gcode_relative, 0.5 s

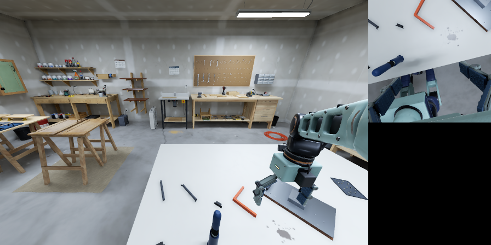R 300 -187 311, 0 0 -100, 0 -100 0, 138. Base. Camera 12 136 719, 93 0 -37, 0 -100 0

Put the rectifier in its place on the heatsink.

M100 (base) 0.7 23.4 0.1
